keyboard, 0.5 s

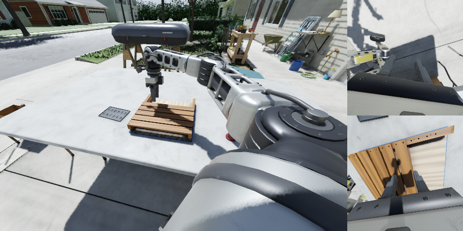R -98 334 549, -3 99 -12, 19 12 97, 43. L -431 307 -114, 0 100 0, -72 0 70, 52. Base. Head -48 40. Camera 435, 0 64 77, 100 0 0

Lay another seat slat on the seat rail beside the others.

R> a6 r1 s6 q4 z9
